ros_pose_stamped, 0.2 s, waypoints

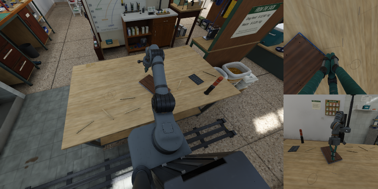R 777 -132 72, 28 0 -96, 86 45 25, 2. Base. Camera 8 148 807, 54 -16 -83, -29 -96 0
pose: {position: {x: 0.7770, y: -0.1324, z: 0.0719}, orientation: {x: 0.517, y: 0.844, z: 0.073, w: 0.119}}
gripper: {position: 0.0018}
base: {forward: 0.0000, left: 0.0000, turn_left: 0.000}

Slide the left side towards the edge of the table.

pose: {position: {x: 0.7746, y: -0.1322, z: 0.0466}, orientation: {x: 0.517, y: 0.844, z: 0.074, w: 0.120}}
gripper: {position: 0.0000}
